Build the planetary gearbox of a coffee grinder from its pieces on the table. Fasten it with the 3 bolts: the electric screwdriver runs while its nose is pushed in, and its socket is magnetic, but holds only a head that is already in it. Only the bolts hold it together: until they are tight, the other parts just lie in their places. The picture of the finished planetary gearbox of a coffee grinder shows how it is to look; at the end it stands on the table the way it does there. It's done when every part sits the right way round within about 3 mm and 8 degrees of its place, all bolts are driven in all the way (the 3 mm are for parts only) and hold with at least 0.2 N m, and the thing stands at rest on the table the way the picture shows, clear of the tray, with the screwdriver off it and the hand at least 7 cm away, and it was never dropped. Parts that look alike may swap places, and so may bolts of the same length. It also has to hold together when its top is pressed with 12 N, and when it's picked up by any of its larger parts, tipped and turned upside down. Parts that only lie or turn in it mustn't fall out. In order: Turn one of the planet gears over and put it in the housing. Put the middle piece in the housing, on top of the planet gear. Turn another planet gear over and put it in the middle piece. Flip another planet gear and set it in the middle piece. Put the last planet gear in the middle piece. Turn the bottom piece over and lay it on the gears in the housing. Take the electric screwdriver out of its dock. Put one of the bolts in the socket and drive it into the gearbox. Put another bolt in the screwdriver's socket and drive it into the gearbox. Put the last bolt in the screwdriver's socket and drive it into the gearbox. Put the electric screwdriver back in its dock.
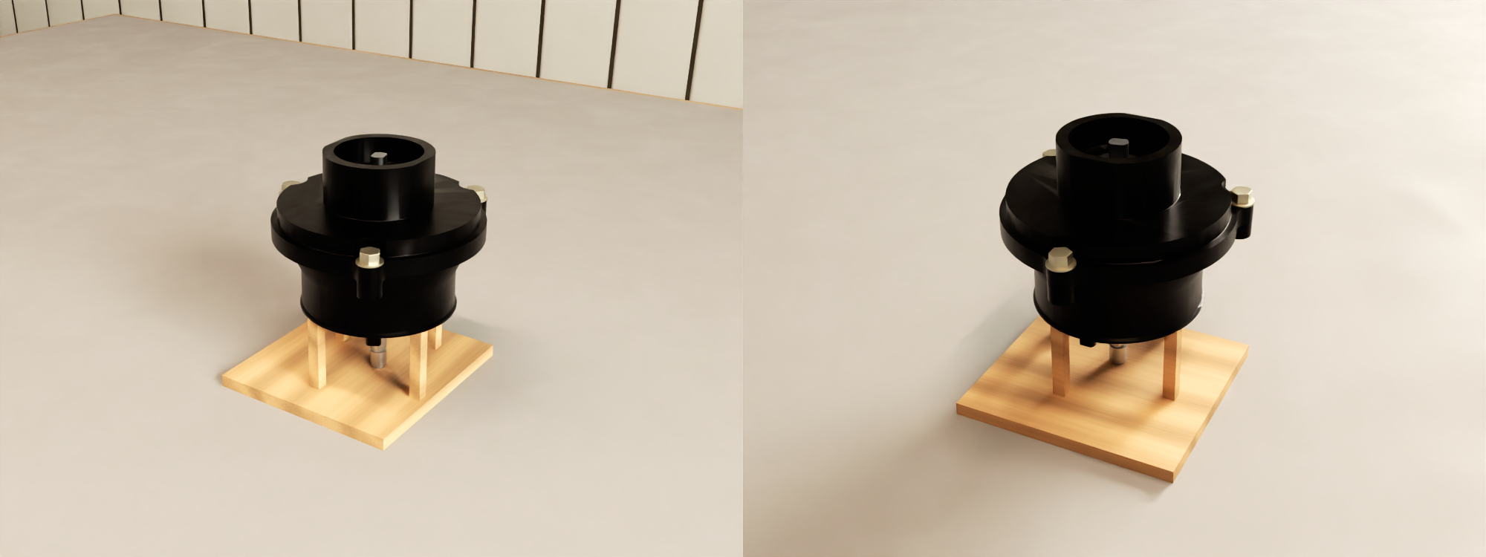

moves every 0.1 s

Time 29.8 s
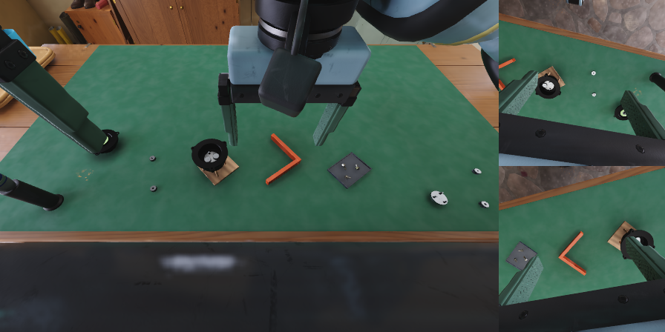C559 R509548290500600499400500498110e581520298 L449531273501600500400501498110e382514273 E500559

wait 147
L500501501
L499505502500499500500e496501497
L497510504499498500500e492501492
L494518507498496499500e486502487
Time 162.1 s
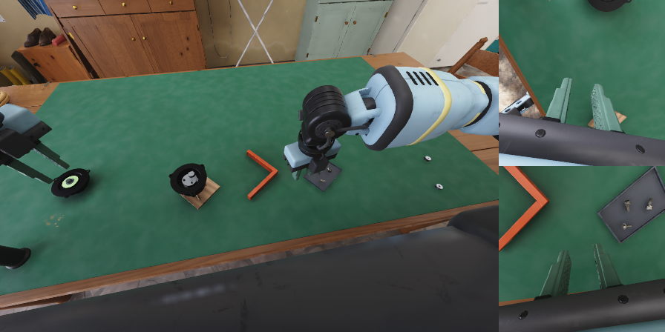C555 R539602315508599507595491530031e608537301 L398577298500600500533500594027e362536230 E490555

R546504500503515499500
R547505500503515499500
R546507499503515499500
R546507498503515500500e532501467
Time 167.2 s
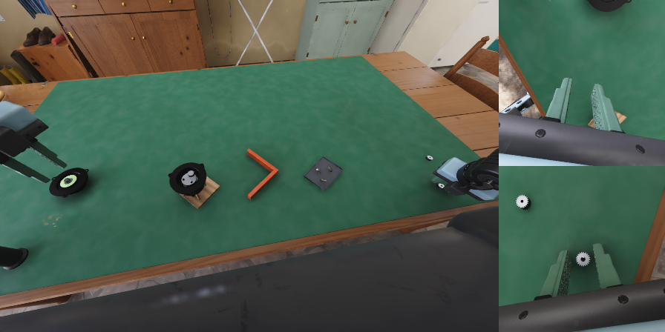C555 R650620319537587533565501424031e649538234 L398576297500600500533500594027e362535230 E490555

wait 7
R500500500500500500495
hold
hold
hold
hold
hold
R500500500500500500495
hold
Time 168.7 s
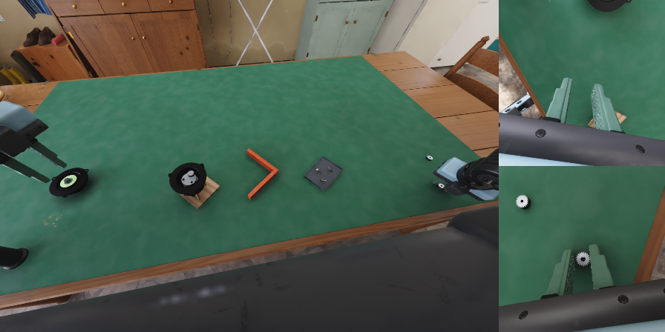C555 R650620319537587533565501424021e649538234 L398576297500600500533500594027e362535230 E490555

R500500500500500500495
hold
R500500500500500500495
hold
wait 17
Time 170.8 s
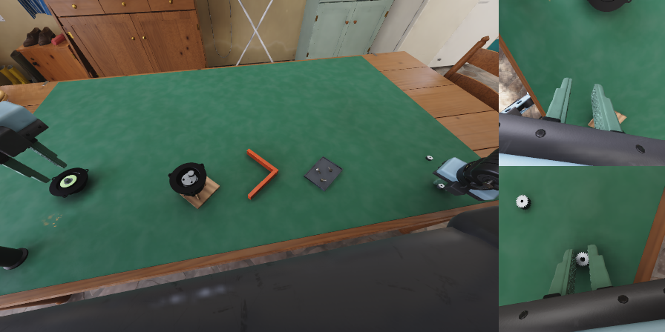C555 R650620319537587533565501424017e649538234 L398576297500600500533500594027e362535230 E490555

R500498500 L503499500501501499500
R500494500 L508499501502502498500
R499488500500500501500 L517497503503506495500
R496483501500499502500 L528495505504510492500
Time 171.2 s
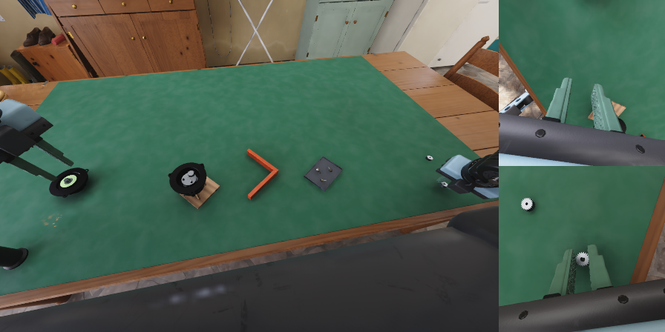C555 R650616319536587533565501424017e649538232 L403574298506600503539495592027e363535230 E490555

R488478502499498505500 L538494506506512490500
R478476503499497509500 L545494506508515488500
R467478506498496513500 L547495506510516487500
R458483507497495517500 L547495507511516487500
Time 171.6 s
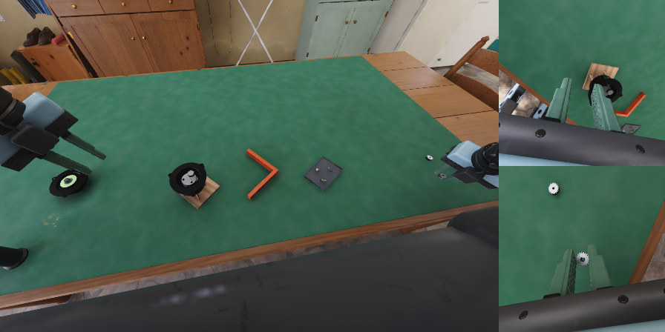C555 R639606320520593532568510428017e649537230 L423572301525596513555475579027e364537234 E490555

R452485508497494520500 L548497507511516488500e504503509
R450484509498494521500e500505509 L548498506512515488505
R449484509498494522500 L548498506514515488500
R449484507497493522500 L548499506514515489500e505509511
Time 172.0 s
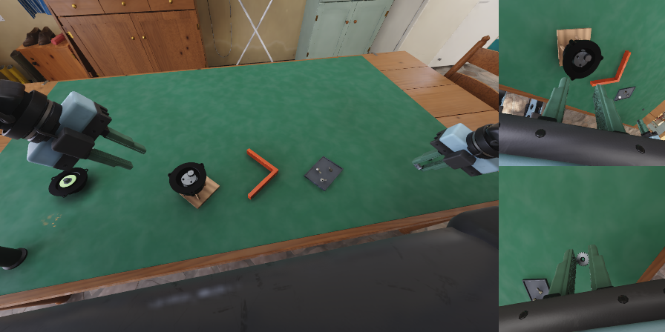C555 R616599323487595528569529433017e649538234 L444571305545587523566451557032e366540238 E490555

R448483507497493522500 L549497507515514489497
R448484507497494521500 L549498508516513489500
R450483507497494521500 L549498507517513490500
R450482506497494522500 L548498507517512490500
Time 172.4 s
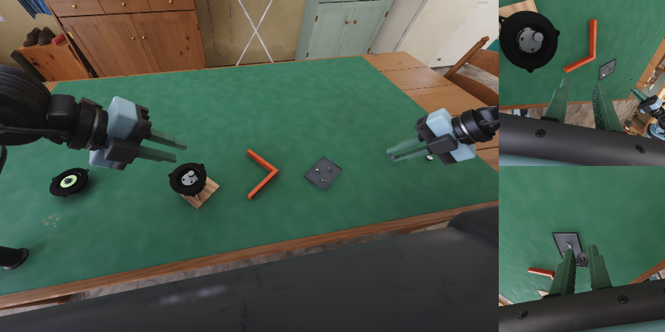C555 R594592326455587521563547438017e648538242 L466570308562572531566431529029e370545246 E490555

R450482506498494522500 L548499506518512490500
R450483506498493521500 L548500506519511491500e515516518
R451482507497493521500 L548501506519510491500
R451480507497494521500 L548502505520509491500
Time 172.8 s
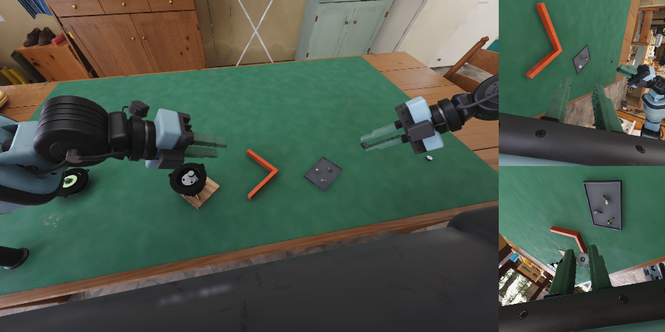C555 R572584328428569511551563441017e646538252 L487570311576553537558419497029e376553254 E490555

R451480507497494521500 L547502506520508492500
R452480507497494521500 L546502506521507492500e525527517
R453481506498494520500e489502528 L545503506521506492500
R454482504498495519500 L544505505521505492500
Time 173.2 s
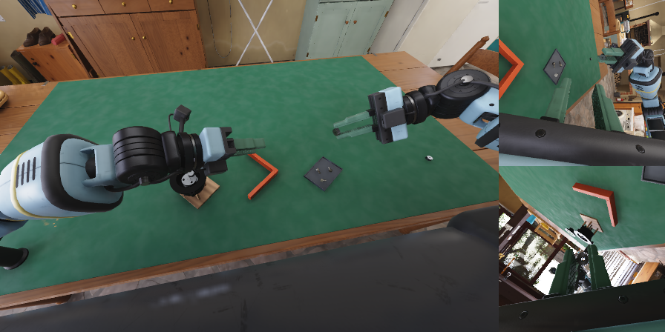C555 R550575331410544501536573442017e641540264 L507571313585531542547419466029e388565262 E490555

R459486501498496515500 L544507505522504492500
R465491498498497511500 L542509506522503492500
R473494496499498506500 L538510505520502493500
R481498494500499503500 L534512503518501494500e536541492
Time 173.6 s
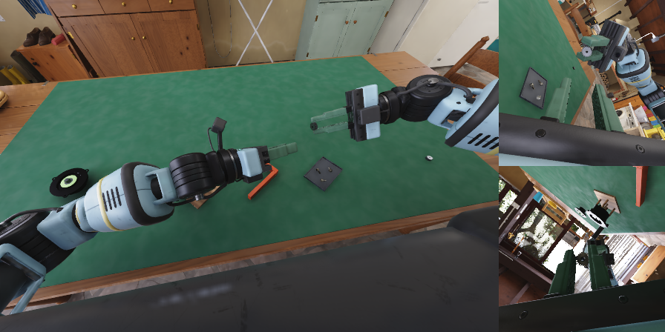C555 R536571330405531496528576441017e637541272 L525574316590509544536429440029e403582263 E490555

R489499495 L526511503514500495500e531534490
R494499497 L517508503509500497500
L508504502505500499500e511511495
L503503500
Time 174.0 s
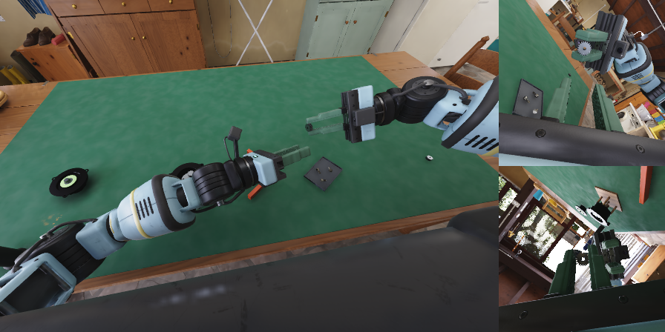C555 R534571328405531496527577442017e636542273 L531577316590500544534436431029e413592261 E490555

hold
hold
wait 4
L500499501
L499497504
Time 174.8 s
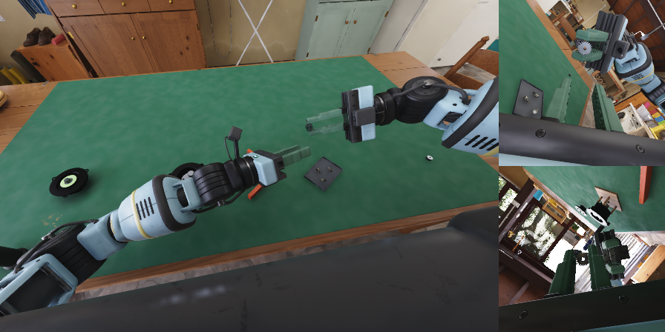C555 R534571328405531496527577442017e636542273 L531577317590500544534436431029e413593260 E490555

L499493508
L498488513e501491509
L499486516
L500487516
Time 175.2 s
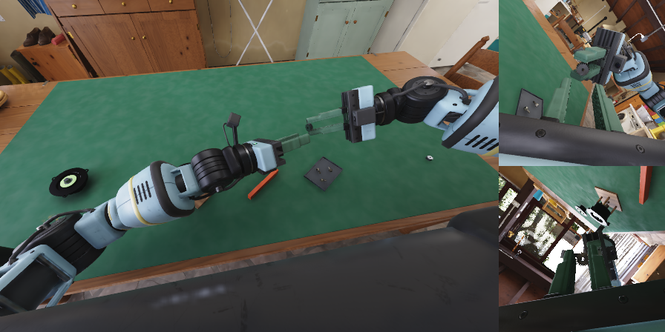C555 R534571328405531496527577442017e636542273 L531572323590500544534436431029e414589264 E490555

L501490513
L503494509
L505498506
L505499503
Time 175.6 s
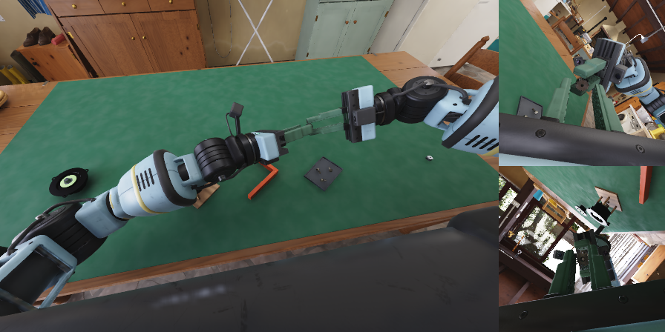C555 R534571328405531496527577442017e636542273 L532569326590500544534436431029e415584268 E490555

L504500502
L503500502
L502500501
L502500500
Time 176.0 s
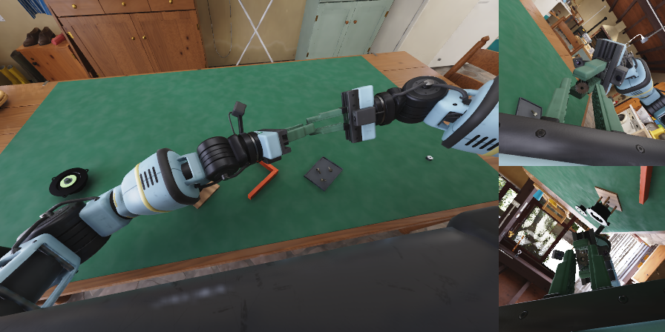C555 R534571328405531496527577442017e636542273 L534569327590500544534436431029e416584269 E490555

hold
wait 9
L500500501
hold
hold
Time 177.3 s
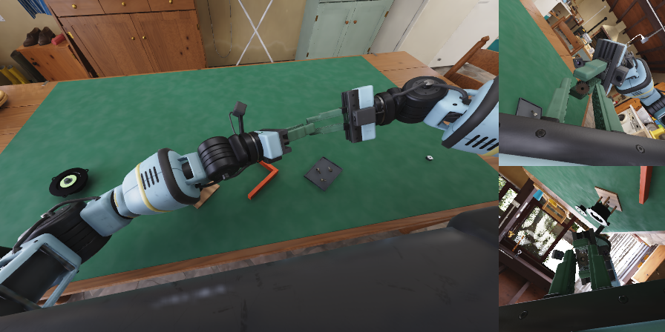C555 R534571328405531496527577442017e636542273 L534569327590500544534436431029e417584269 E490555

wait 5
L501500500500500500495
hold
L500500500500500500495
hold
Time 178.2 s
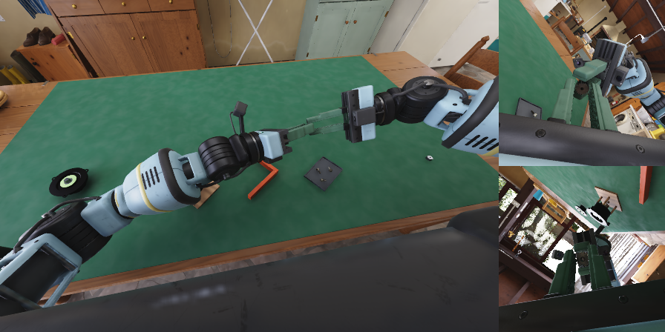C555 R534571328405531496527577442017e636542273 L534569327590500544534436431020e417585269 E490555

L500500500500500500495
hold
L500500500500500500495
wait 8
R500500500500500500514
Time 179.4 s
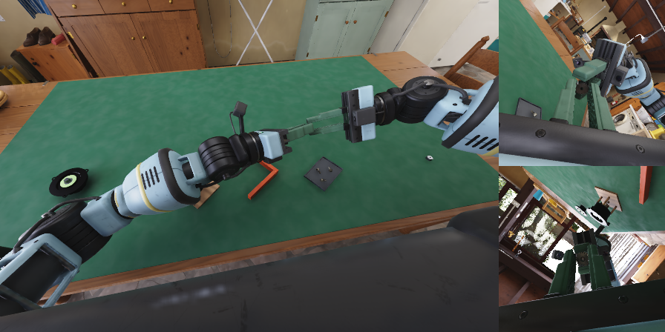C555 R534571328405531496527577442017e636542273 L534569327590500544534436431017e417585269 E490555

R500500500500500500510
hold
hold
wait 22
R501500500 L498500500
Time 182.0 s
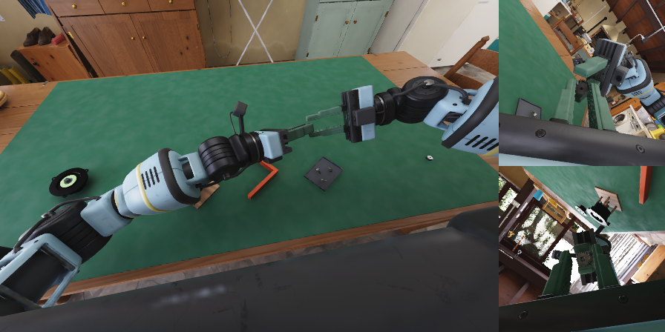C555 R534571328405531496527577442027e636542273 L534569327590500544534436431017e417585269 E490555

R504499499 L495500498
R509497500 L490501496499500501500
R514496500500500499500 L484503494497500504500e482491498
R521498501500501497500 L477506492495500509500
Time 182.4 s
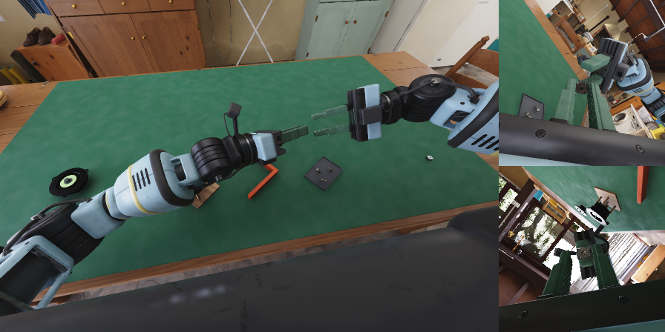C555 R538570328405531496528576442027e638541270 L530570325590503544536435433017e412583268 E490555

R528501502500501495500 L469509492492500515500
R534505503500501492500 L465513491489500519500e465460505
R538511505500502487500 L462516491487500522500
R541517506500503484500 L460518490486499524500
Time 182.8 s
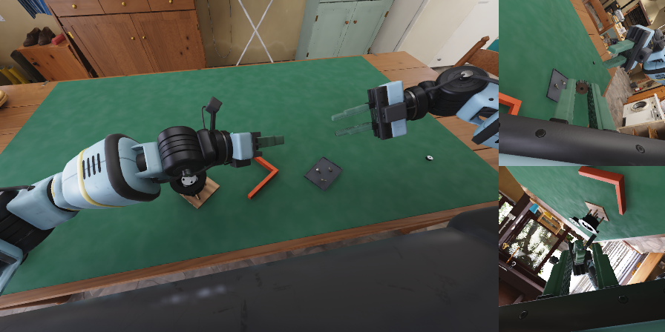C555 R552572330410543499536573441027e641540265 L515575322585533542553437443017e398568268 E490555

R544520505500504483500 L458517491486499525500e479454503
R545520505500504482504 L457517491485499526500
R546520505500504481500 L455517491485499526500
R545520505500504482500 L455517491486499526500
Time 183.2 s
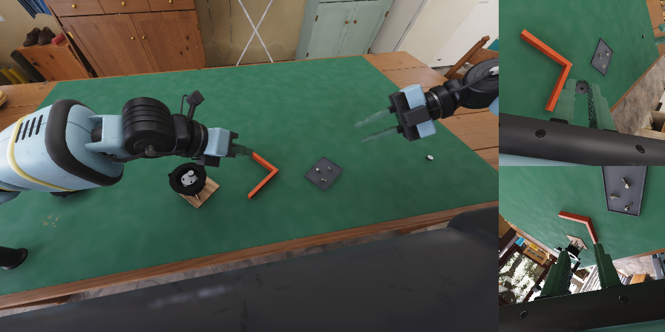C555 R572581333425566504550561439031e643539259 L496583317564570532575450457017e390551268 E490555

R544521505500504482500 L456516491486498526500
R545521505500504481500 L457515490486498526500e502473504
R546520504500504481500 L457513490486498526500
R546520504500504482500 L459511491487498525500
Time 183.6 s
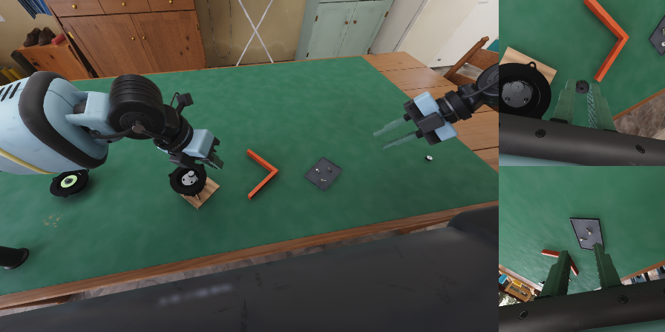C555 R592590335446584509561546436031e644538257 L477590313532593516591474468017e390541270 E490555

R545520505500504482500 L464510492489498523500
R545518506501505482500 L471507494491498520500
R545517507501505482500 L479505495493498515500
R546517506501504481500 L486504497495499510500
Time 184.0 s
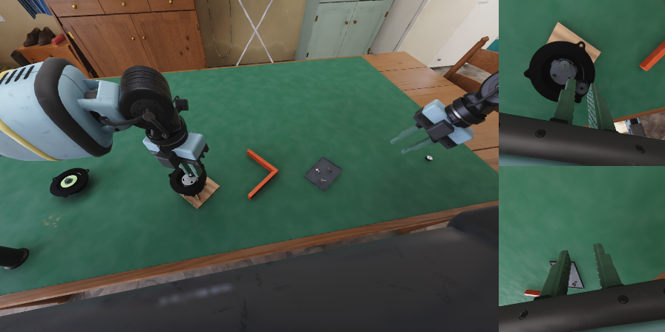C555 R612599338471595512567530432031e644539256 L464593309504600503596497473017e393536272 E490555

R545517506501504481500 L490503499
R545517506501505482500 L494502500
R545517505502505482500 L496501500
R543516504502504483500
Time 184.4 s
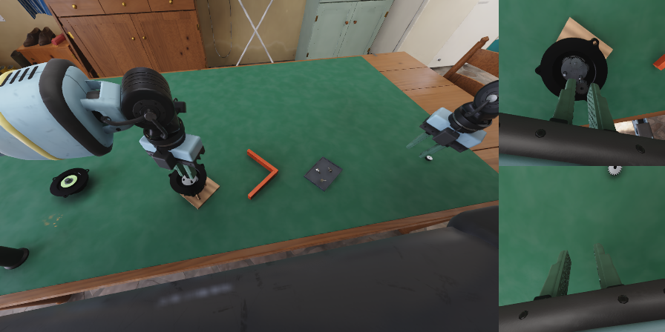C555 R632606341499599516568512427031e644540257 L461594309500600500596500473017e393536272 E490555

R537513503501503485500
R529510503501503488500 L500500500
R519507502501502492500
R511503501501501496500
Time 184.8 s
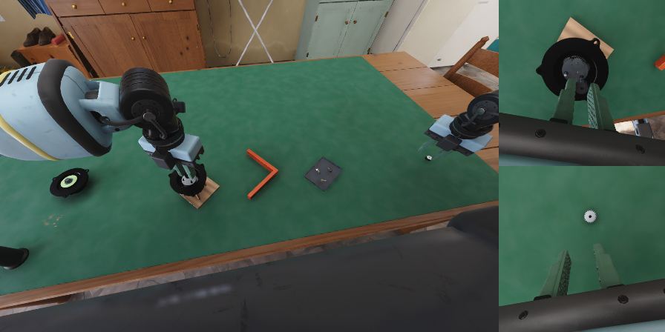C555 R645611342517597517566502425031e644541258 L460594309500600500596500473017e392536272 E490555

hold
R501500500
hold
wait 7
L500501500
